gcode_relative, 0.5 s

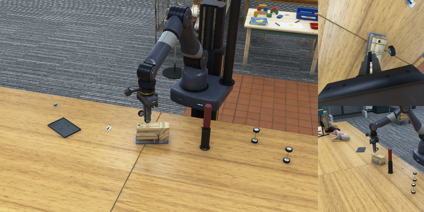R 583 -14 144, -1 0 -100, -54 -84 1, 9. Base. Camera 1893 699 1120, -76 -38 -53, -45 89 1

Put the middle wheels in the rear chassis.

G91 G1 X-13.6 Y-7.7 Z4.7 A0.3 B0.1 C42.8 S0.3
